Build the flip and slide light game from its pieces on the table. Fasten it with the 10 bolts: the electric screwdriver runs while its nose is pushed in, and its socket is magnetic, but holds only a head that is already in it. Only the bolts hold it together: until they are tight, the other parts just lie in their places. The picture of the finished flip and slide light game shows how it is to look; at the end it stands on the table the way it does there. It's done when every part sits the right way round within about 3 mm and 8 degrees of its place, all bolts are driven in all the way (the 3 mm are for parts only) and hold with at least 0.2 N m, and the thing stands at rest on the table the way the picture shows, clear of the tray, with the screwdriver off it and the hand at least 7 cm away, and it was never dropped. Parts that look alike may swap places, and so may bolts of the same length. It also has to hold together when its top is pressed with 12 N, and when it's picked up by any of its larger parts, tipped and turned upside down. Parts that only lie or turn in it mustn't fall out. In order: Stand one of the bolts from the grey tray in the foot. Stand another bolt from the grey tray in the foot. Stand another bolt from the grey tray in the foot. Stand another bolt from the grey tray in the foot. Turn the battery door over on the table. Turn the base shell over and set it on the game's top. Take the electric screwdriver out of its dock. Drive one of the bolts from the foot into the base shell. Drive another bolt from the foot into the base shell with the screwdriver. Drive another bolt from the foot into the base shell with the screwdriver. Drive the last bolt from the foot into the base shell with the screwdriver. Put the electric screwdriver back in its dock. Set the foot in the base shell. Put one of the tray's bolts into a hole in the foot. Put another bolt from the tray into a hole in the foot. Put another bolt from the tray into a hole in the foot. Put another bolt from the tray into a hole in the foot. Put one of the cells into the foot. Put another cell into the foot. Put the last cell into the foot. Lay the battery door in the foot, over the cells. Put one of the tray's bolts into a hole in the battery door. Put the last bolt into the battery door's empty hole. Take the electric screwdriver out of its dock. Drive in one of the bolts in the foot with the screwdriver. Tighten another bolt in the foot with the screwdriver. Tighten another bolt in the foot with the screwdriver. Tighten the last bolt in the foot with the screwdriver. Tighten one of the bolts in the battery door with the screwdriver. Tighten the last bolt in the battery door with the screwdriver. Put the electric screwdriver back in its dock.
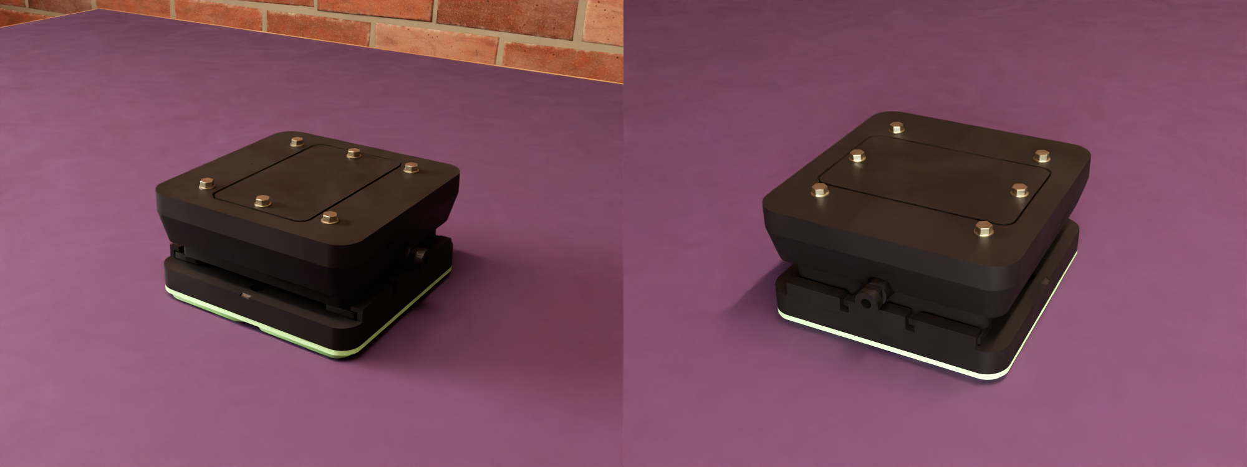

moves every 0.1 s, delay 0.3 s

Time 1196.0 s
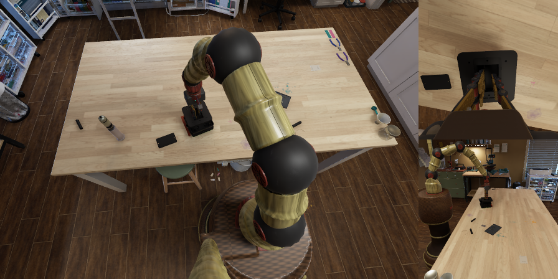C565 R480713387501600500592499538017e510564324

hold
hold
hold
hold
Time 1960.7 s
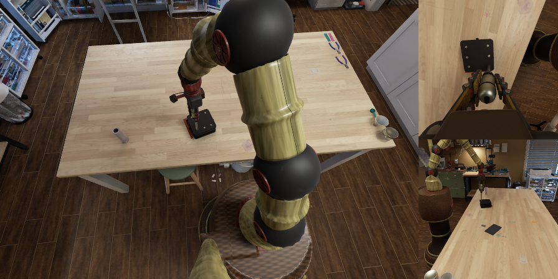C565 R480690371500600499538499407032e513541310

hold
hold
hold
hold
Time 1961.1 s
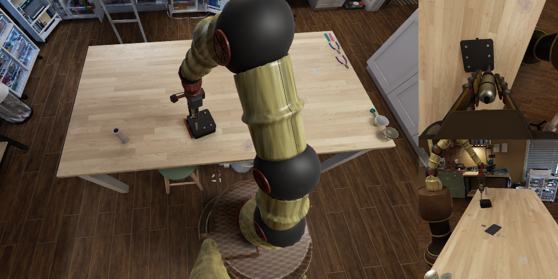C565 R480690371500600499538499407032e513541310

hold
R503507497
R503507497
R503508497
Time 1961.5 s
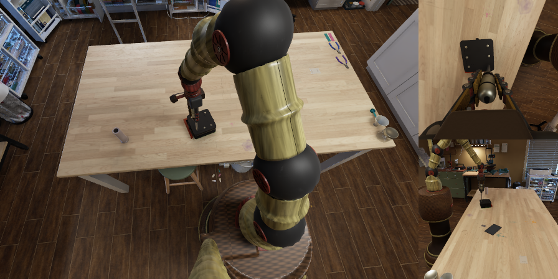C565 R480690371501600499538499407032e513541310

hold
R501508497
R501508497
hold
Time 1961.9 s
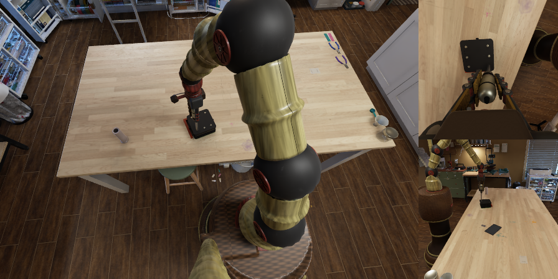C565 R480691371499600499538499407032e513542310

hold
hold
hold
hold
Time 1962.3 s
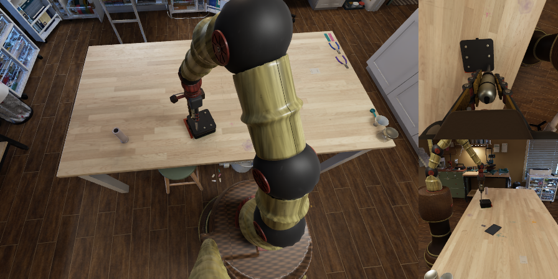C565 R480691371500600499538499407032e513542310

hold
hold
hold
hold
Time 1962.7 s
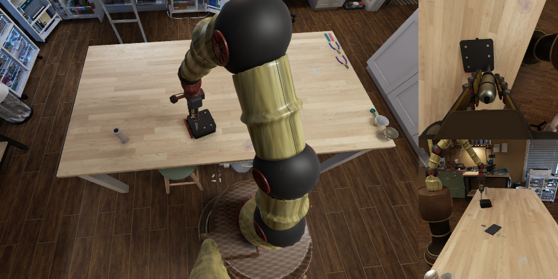C565 R480691371500600499538499407032e513542310

hold
hold
hold
hold
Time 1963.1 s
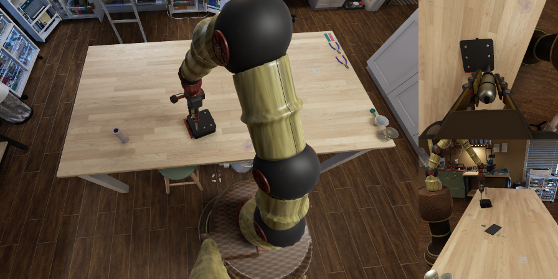C565 R480691371500600499538499407032e513542310

hold
hold
hold
hold
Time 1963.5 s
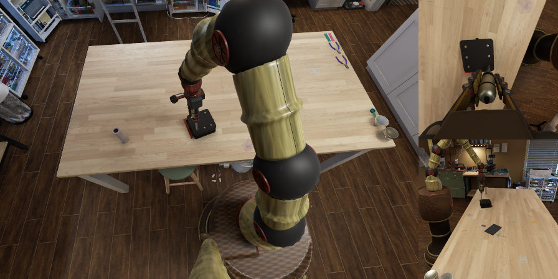C565 R480691371500600499538499407032e513542310

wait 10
R502505497
R502501498
R501498500499500499500
R500496503497500499500
R498498507494500497500
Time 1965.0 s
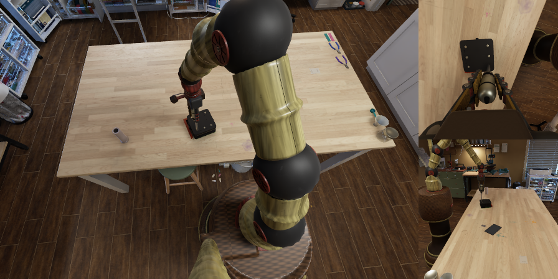C565 R480691371500600499538499407032e513542310

R496499512490500496500
R493501517486500494500
R491504521483500493500
R491508523482500493500
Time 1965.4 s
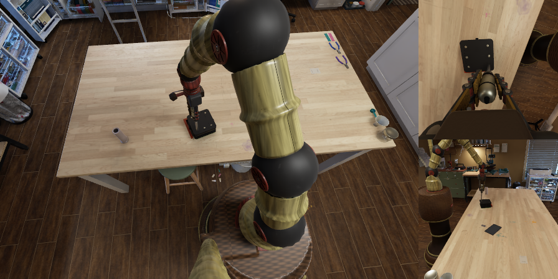C565 R480690372502600494538494408032e513543312

R492511522483500493500
R494509519487500495500
R495505514492500496500
R498499509498500498500
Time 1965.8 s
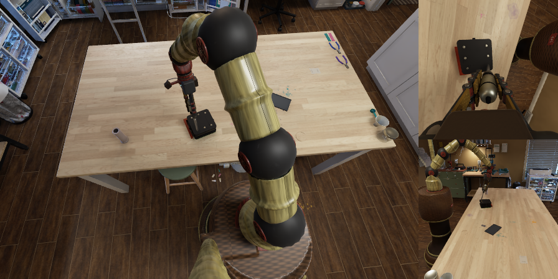C565 R476691380513594468535466413032e506559328

R499494505
R500491503
R500494501
hold
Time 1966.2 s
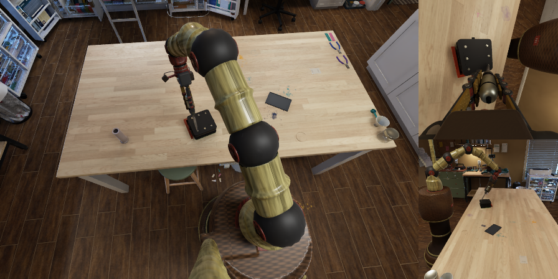C565 R474694386519586453532450420032e502575337

R501499499499500500500
R501498499
hold
R501497499
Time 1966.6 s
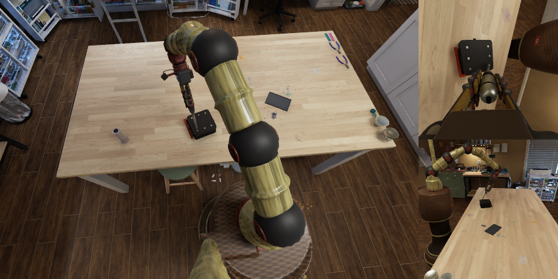C565 R474692387519587454532450419032e501575338

hold
hold
hold
hold
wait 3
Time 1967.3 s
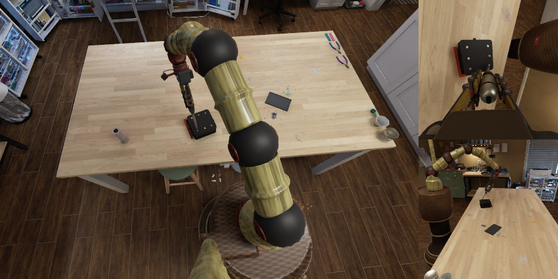C565 R474692387519587454532450420032e501575338

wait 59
R501496499
R502492499501500501500
R503488500502499501500
R505483502507498503500
R508481505512497505500
R512480507516496508500
R515484508518495509500
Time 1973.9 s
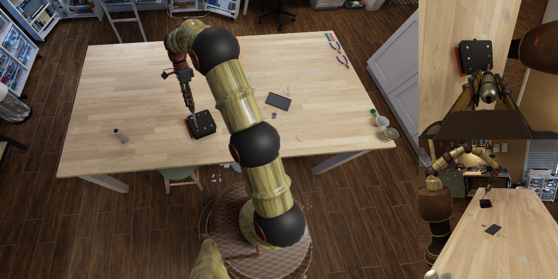C565 R475689387518589457534454418032e503570335

R517488509519495509500
R517492509518495509500
R515496508516496508500
R512498507513497507500
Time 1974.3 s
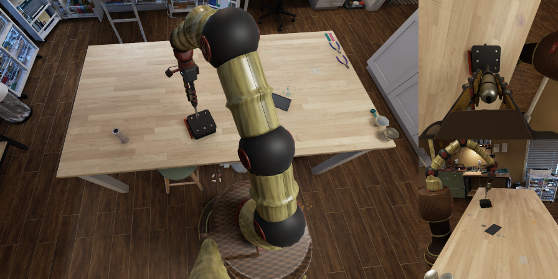C565 R479684391510597478542476413032e508558328

R508500504508498504500
R504500501
R502501500
R502501499500500500500
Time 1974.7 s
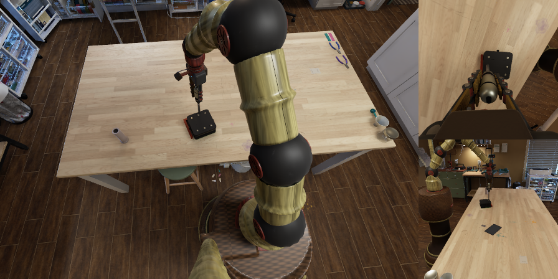C565 R484684395499600499549500413032e516548320

R502501499501500501500
R502500498
hold
hold
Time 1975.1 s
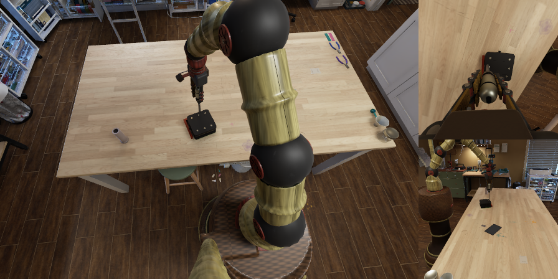C565 R484685395499600501549501413032e517547319

hold
hold
hold
hold
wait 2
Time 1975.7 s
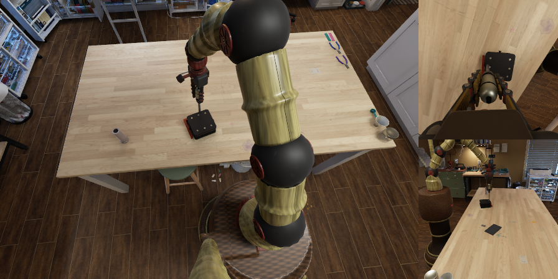C565 R484686395498600501549502413032e517547319

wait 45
R500498497
R499498495
R499499494
R499498494
R498499494
R498499495
R499500496
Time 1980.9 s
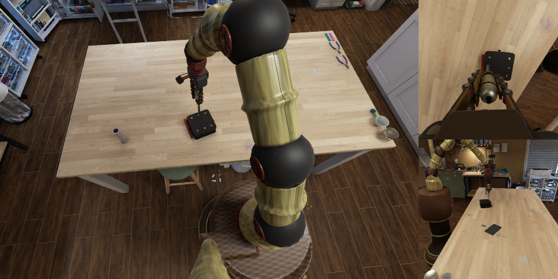C565 R484686393498600501549502413032e516547318

R500500498
R501500499
R501500499
R501499499
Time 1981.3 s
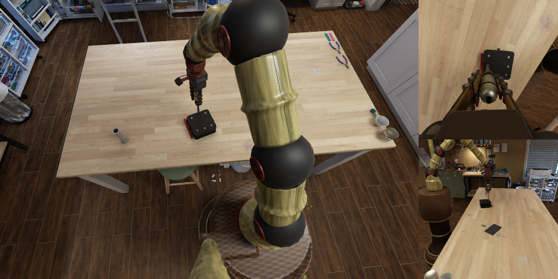C565 R483687392498600501549502413032e516547318

R501499499
R501499499
R501499499
R500499500
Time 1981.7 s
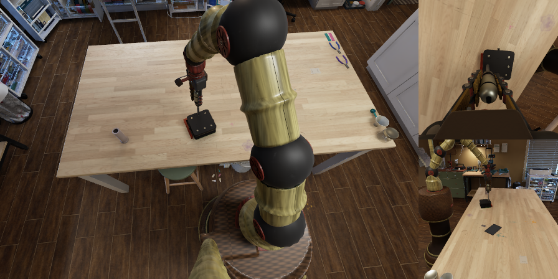C565 R483688392498600501549502413032e516547318

hold
R501498500
R501498499
R501499499
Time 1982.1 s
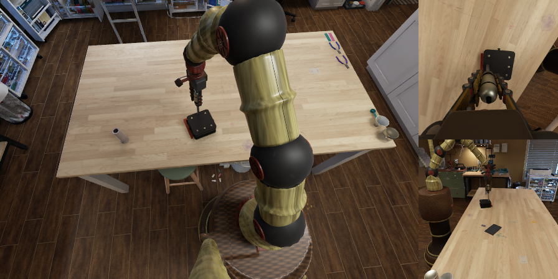C565 R482689392499600501549502413032e515548319

R501500499
R501497499
hold
hold
